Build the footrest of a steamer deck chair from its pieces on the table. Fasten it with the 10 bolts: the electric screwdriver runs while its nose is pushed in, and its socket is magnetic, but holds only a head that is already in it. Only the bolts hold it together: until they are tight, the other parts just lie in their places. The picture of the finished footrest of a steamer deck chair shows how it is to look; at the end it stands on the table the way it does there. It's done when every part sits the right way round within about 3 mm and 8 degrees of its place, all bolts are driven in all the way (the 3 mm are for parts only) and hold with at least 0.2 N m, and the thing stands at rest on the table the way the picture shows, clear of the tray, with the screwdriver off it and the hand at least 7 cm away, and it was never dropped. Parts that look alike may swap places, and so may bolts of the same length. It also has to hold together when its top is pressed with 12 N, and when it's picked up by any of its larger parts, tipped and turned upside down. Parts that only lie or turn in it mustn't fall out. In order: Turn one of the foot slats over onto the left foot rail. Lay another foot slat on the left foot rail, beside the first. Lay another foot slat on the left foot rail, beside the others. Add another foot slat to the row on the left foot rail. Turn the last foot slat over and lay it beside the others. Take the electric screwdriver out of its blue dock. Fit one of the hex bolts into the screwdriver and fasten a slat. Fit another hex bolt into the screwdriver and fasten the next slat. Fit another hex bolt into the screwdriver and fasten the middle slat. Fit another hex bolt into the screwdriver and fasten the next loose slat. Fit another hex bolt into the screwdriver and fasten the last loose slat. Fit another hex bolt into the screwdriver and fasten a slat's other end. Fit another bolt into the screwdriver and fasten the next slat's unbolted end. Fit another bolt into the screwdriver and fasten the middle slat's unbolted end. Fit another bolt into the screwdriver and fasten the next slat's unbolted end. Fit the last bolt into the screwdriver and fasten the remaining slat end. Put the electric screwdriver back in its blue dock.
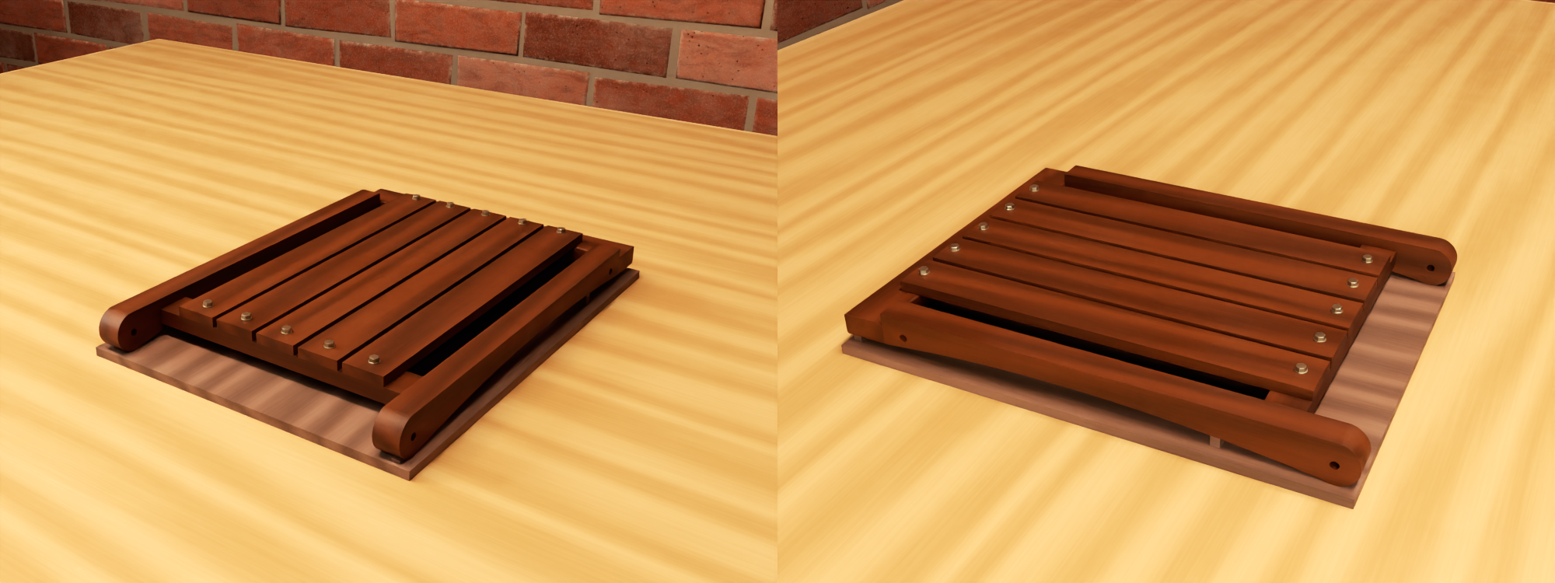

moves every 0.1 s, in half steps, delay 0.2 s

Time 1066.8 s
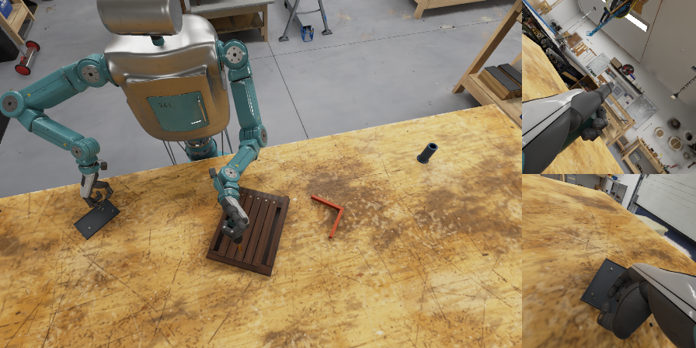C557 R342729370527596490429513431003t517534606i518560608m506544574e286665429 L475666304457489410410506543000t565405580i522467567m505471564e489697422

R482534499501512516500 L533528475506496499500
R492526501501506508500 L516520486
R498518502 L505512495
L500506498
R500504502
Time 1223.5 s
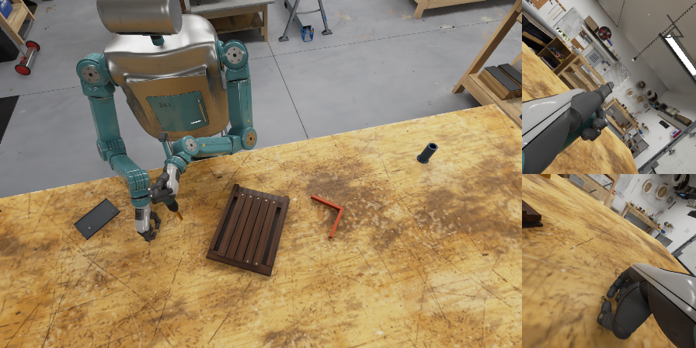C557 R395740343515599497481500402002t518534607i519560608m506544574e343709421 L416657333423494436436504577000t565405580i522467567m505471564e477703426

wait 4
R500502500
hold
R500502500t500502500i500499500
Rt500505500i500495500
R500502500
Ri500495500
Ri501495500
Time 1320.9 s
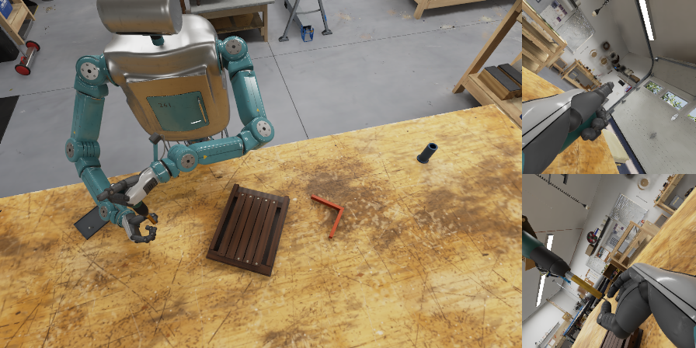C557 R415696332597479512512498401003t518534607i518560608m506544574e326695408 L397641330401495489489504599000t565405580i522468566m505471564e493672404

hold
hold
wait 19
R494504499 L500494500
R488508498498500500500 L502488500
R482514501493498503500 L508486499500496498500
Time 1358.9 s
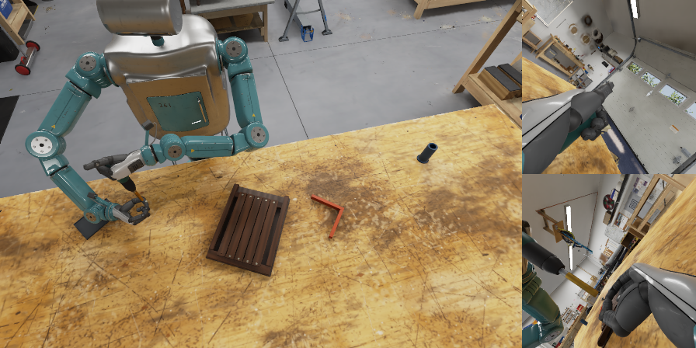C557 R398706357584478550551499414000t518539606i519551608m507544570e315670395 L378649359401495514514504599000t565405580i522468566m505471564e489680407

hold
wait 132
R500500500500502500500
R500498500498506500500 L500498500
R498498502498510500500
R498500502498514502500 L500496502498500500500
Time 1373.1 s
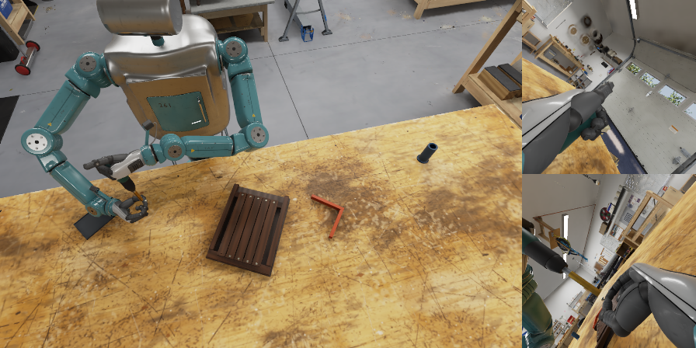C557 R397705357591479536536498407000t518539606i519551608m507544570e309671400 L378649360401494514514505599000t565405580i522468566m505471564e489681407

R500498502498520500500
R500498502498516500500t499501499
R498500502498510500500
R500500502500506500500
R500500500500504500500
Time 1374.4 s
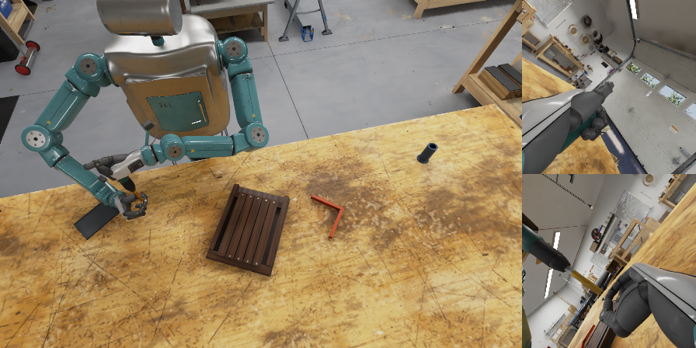C557 R397705357596480518517496402000t517539606i519551608m507544570e305674406 L378649359401494514514505599000t565405580i522468566m505471564e489681407

hold
hold
hold
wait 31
R498498500t501503498i501497498
R494496499t501505497i501495497m500500498
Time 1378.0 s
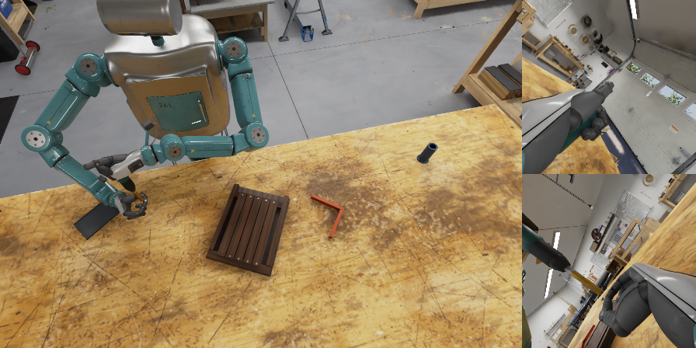C557 R397705357596480518517496402000t518539606i519551608m507544570e305674406 L378649359401494514514505599000t565405580i522468566m505471564e489681407

R490494498500502500500t501506497m500500497
R488494498m500500497
R490496498500502500500m500500497
R496496499m500500497
hold
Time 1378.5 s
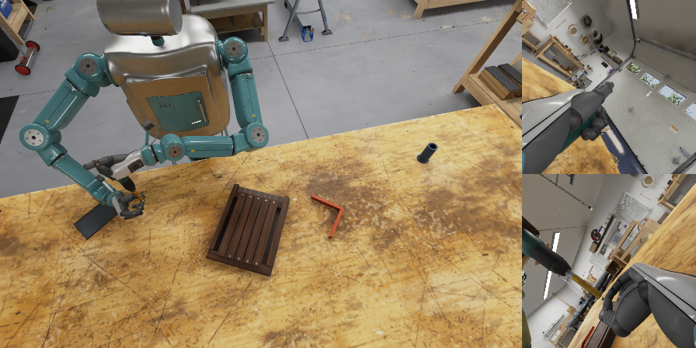C557 R395704356597480516516496401000t518539606i519551608m507544566e303673406 L378649359401494514514505599000t565405580i522468566m505471564e489681407

Rm500501498
hold
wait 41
R500500500500502500500
hold
R500500500500502500500
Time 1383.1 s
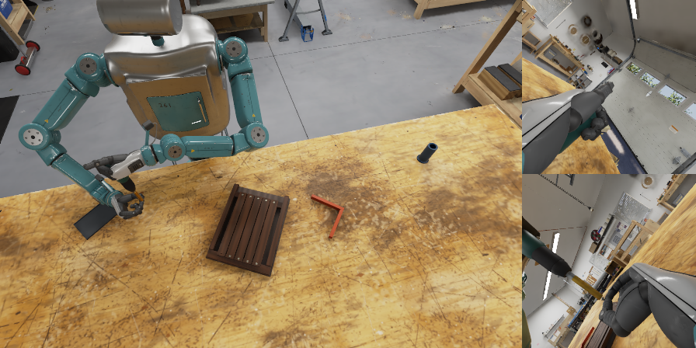C557 R395704356597480516515496401000t518539606i519551608m507545563e303673407 L378649359401494514514505599000t565405580i522468566m505471564e489681407

R500498500
hold
R500498500
R500496500
hold
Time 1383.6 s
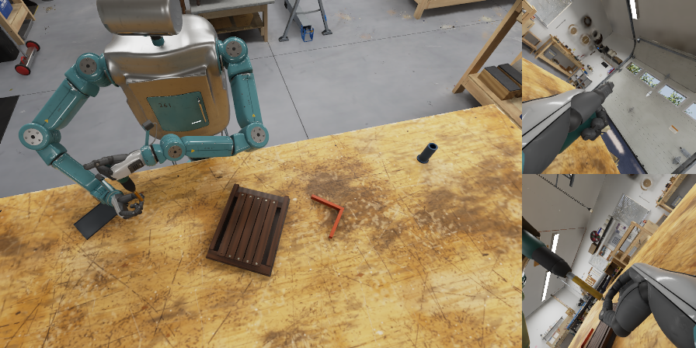C557 R395704356597480515514496401000t518539606i519551608m507545563e303673407 L378649359401494514514505599000t565405580i522468566m505471564e489681407

R500496500
R500496500
hold
hold
hold
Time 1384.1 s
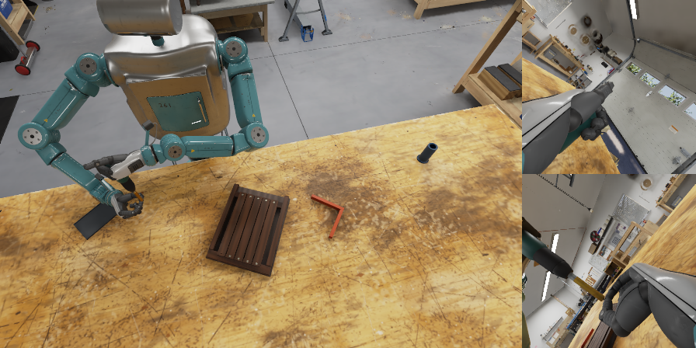C557 R395703356597480515514496401000t518539606i519551608m507545563e302672407 L378649359401495515514505599000t565405580i522468566m505471564e489681407

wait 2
R500498500500492500500
R502498500500480500500
R500498498500486500500
R500498500500510500500
R499498504500528500500
R499498504500532500500
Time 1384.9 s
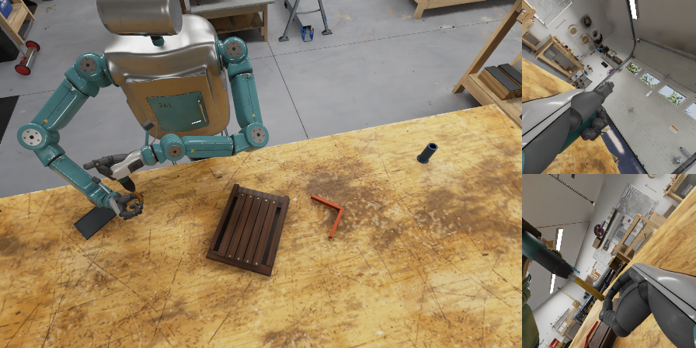C557 R395703356595480522522496402000t518539606i519551608m507545563e303672406 L378649359401495514514505599000t565405580i522468566m505471564e489680407

R500500502500524500500
R500500500500512500500
Ri501494496
hold
hold
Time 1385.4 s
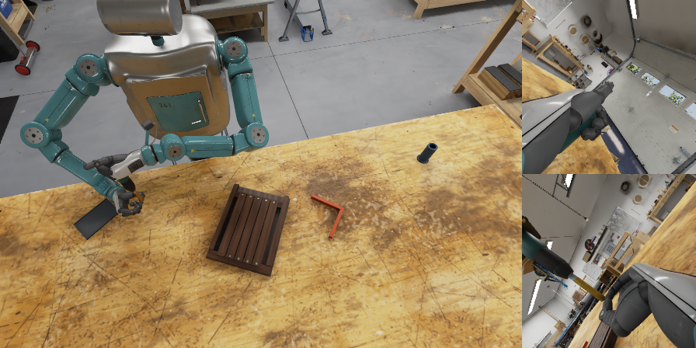C557 R395703356598480503502496400000t518539606i519551608m507545563e301674410 L378649359401495515514505599000t565405580i522468566m505471564e489680407

Rt500505498i501495497
Rt500504498
Rt500503498i501496497
R500504502i501496498
R500510502t501503499i501497498m500500501
hold
R500506500m500500502
Rt500502499
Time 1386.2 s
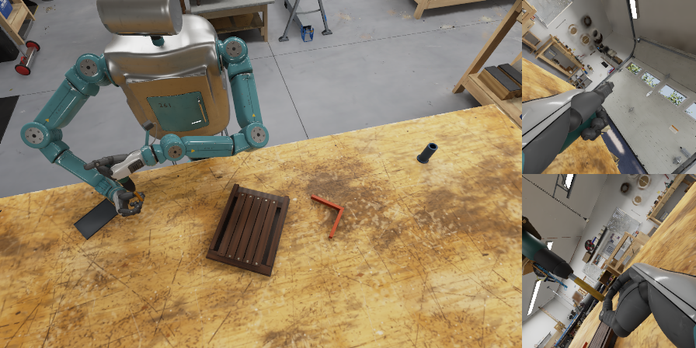C557 R395704356598479503502496400000t518539606i520551608m507545564e301675410 L378649359401494514514505599000t565405580i522468566m505471564e489681407

hold
Rm500500501
Ri500498499 L500498502500500498500
Rt500501500i500499500
Rt500499500i500501500m500500499 L500498500
Rt500498500i500502500
R500500500t500497500i500503500
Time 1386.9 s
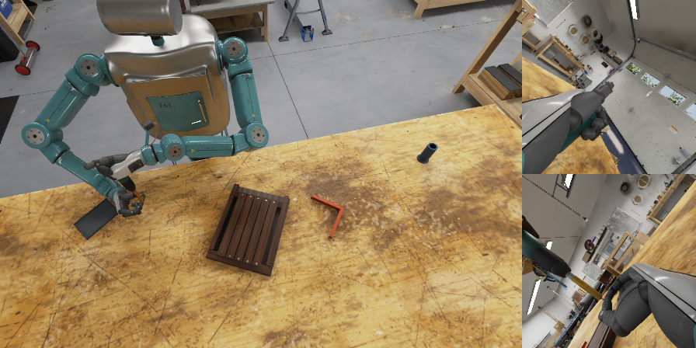C557 R395704356598480503502496400000t518538607i520551608m507545566e302675410 L378649360401494514514505599000t565405580i522468566m505471564e488681407

Rt500497500i500503500
Rt500496500i499507500m500499504
Rt500498500m500500506
Rm500500506
Rm500500505
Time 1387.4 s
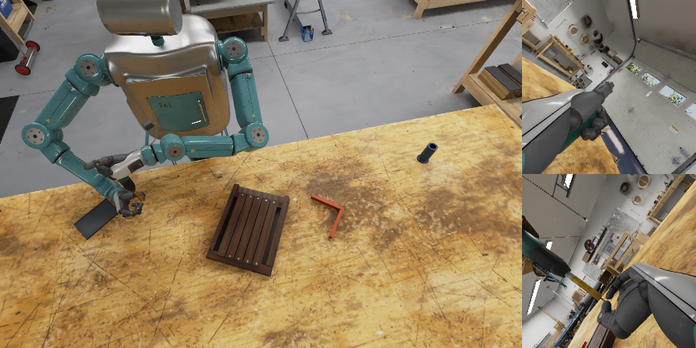C557 R395704356598480503502496400002t518534607i519559608m507544568e302675410 L378649359401494514514505599000t565405580i522468566m505471564e489681407

hold
hold
Rm499500501
hold
Rm500500501
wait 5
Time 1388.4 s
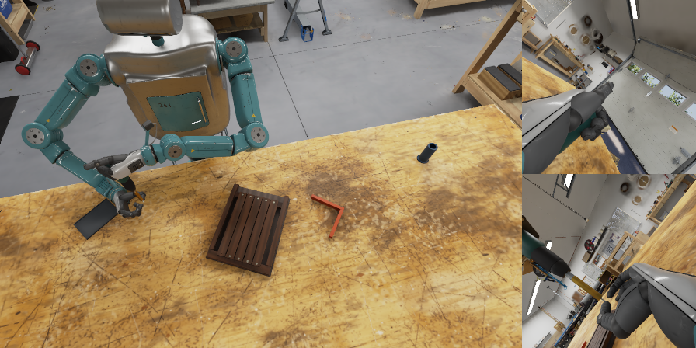C557 R395704356598480503502496400003t518534607i519560608m506544574e302675410 L378649359401494514514505599000t565405580i522468566m505471564e489681407

hold
hold
hold
hold
hold
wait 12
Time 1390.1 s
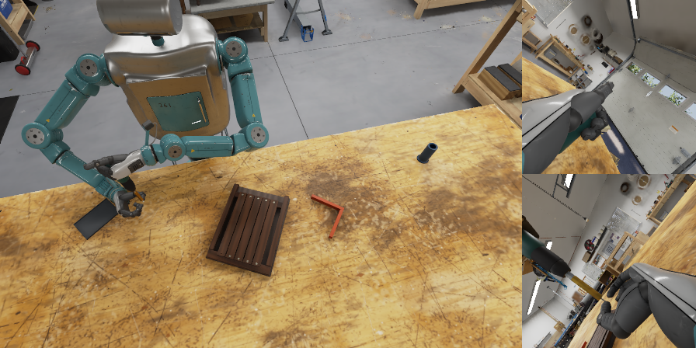C557 R395704356598480503502496400003t518534607i519560608m506544574e302675410 L378649359401494514514505599000t565405580i522468566m505471564e489681407

hold
hold
hold
hold
hold
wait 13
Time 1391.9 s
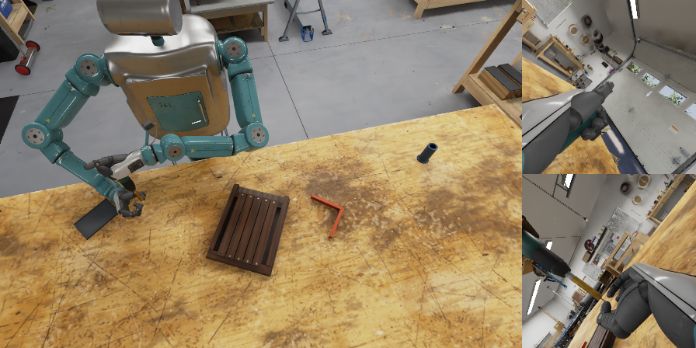C557 R395704356598480503502496400003t518534607i519560608m506544574e302675410 L378649359401494514514505599000t565405580i522468566m505471564e489681407

hold
hold
hold
hold
hold
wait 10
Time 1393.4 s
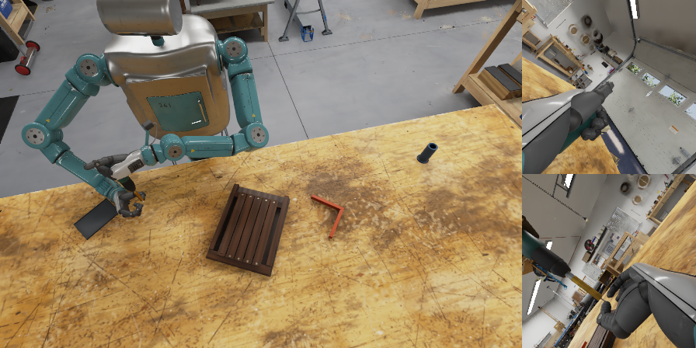C557 R395704356598480503502496400003t518534607i519560608m506544574e302675410 L378649359401494514514505599000t565405580i522468566m505471564e489681407

hold
hold
hold
hold
hold
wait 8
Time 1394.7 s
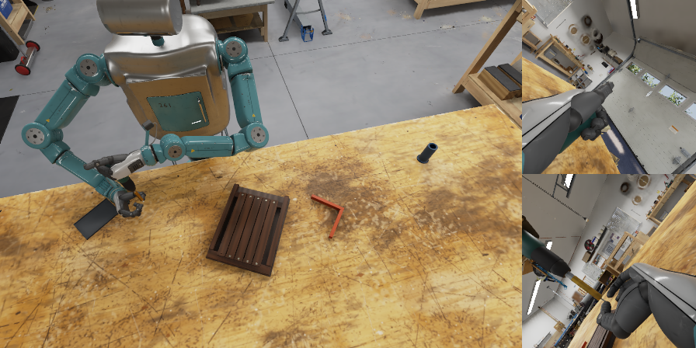C557 R395704356598480503502496400003t518534607i519560608m506544574e302675410 L378649359401494514514505599000t565405580i522468566m505471564e489681407

hold
hold
hold
hold
hold
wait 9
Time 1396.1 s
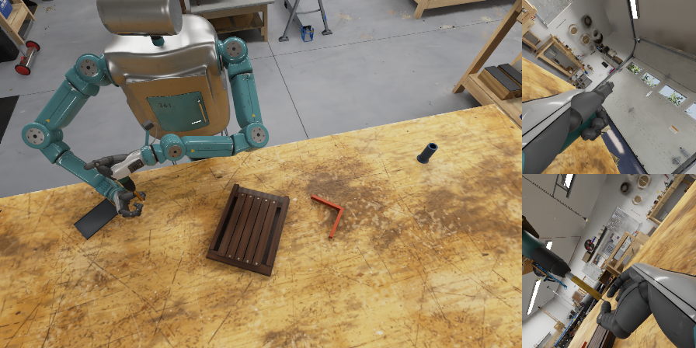C557 R395704356598480503502496400003t518534607i519560608m506544574e302675410 L378649359401494514514505599000t565405580i522468566m505471564e489681407

hold
hold
hold
hold
hold
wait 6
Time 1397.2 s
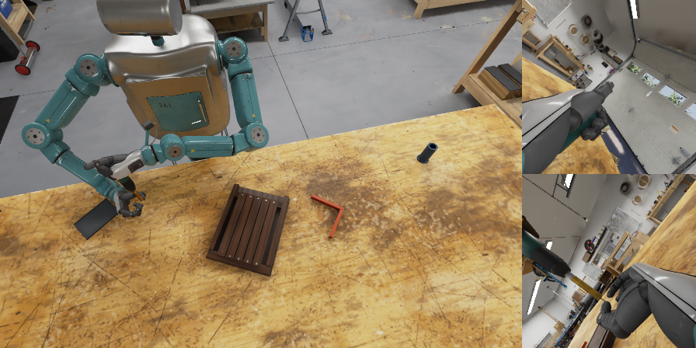C557 R395704356598480503502496400003t518534607i519560608m506544574e302675410 L378649359401494514514505599000t565405580i522468566m505471564e489681407

hold
hold
hold
hold
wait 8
R498502500 L500496500
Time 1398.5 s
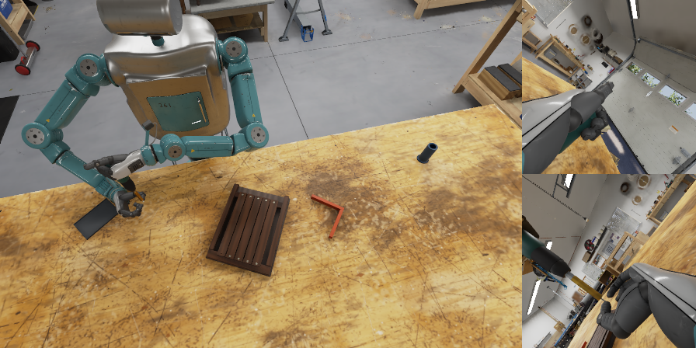C557 R395704356598480503502496400003t518534607i519560608m506544574e302675410 L378649359401494514514505599000t565405580i522468566m505471564e489681407

R494504501 L502492498
R488506500 L509490495500498498500
R480504497502500502500 L522492487500492498500
R476496496505500505500 L538496478498486498500
R478484496507498507500 L555506464498480500500
R485474495509498510500 L566516458500476500500
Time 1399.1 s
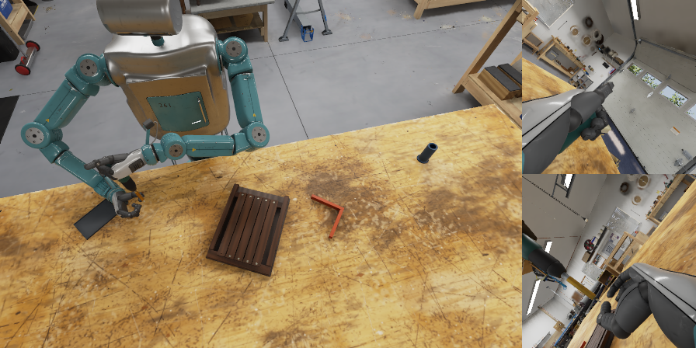C557 R392705355598481503502497400003t518534607i519560608m506544574e300673411 L381647357401495511510504599000t565405580i522468566m505471564e490681408

R489464494507498509500 L573522453500474498500
R491458494507498509500 L575524452500472498500e521526530
R491456492505498507500 L575524452498472500500
R491456492503498507500 L575526450500472500500
R491458494 L576526448500472498500
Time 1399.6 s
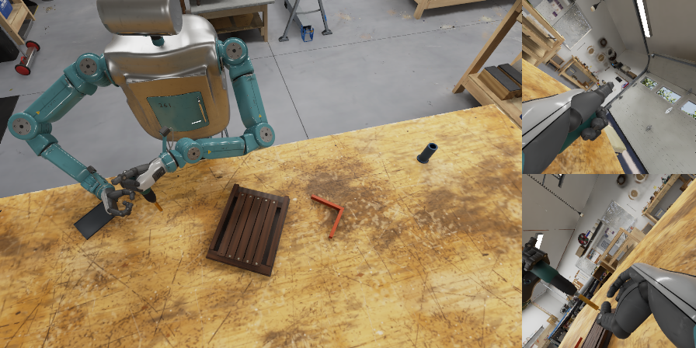C557 R388697354599488503504504400003t518534607i519560608m506544574e293664414 L399652344401494488488505599000t565405580i522468566m505471564e495689416

R489458494500500502500 L576524448500472498500
R487456494498500502500 L575524452500472498500
R485456495496498501500 L575526452500472500500
R485456495494498501500 L575528450500470500500
R485458495494500501500 L574528447500470498500e484516512
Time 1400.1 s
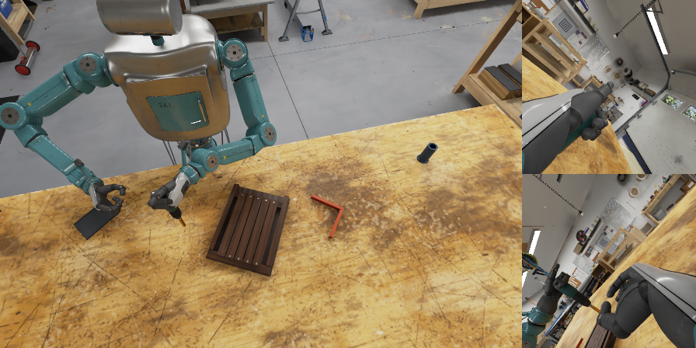C557 R385686352600491504504504400003t518534607i519560608m506544574e289658417 L420659330407495464463505593000t565405580i522468565m505471564e495695422

R485458493494500499500 L573526449500472498500
R485458493494500499500 L571524451500472500500
R485460493494500499500 L566526454500474500500
R485462493492500499500 L557526461500478498500
R487466496492500499500 L543526471500482498500
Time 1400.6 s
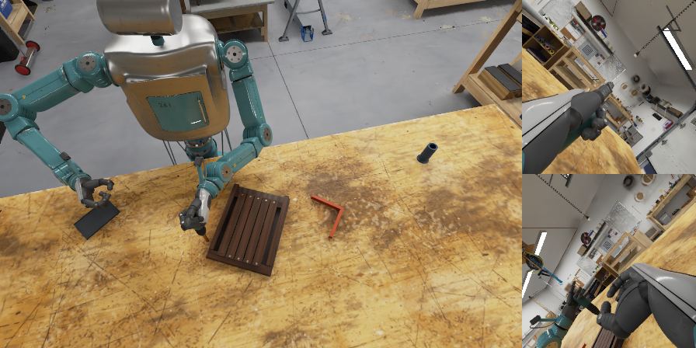C557 R381674351600492505505499400003t518534607i519560608m506544574e287653420 L440667315419494441441505581000t565405580i522468565m505471564e490699425

R488470496494500499500 L528526480500488500500
R492480499 L512518490
R496488499498500498500 L503510496502496498500
hold
hold
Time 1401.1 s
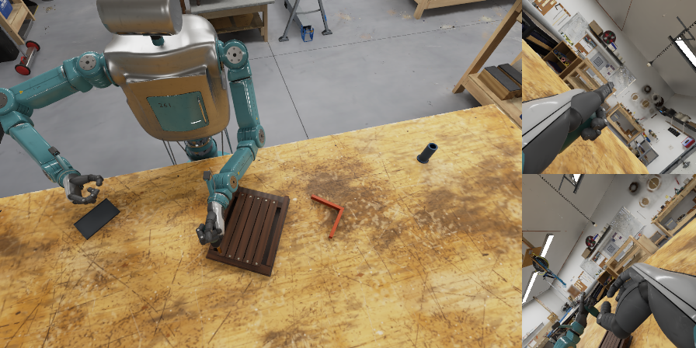C557 R378667350600492505505494400003t518534607i519560608m506544574e286651422 L449673309426494433433505574000t565405580i522468565m505471564e485701425

hold
hold
hold
hold
R500500500
hold
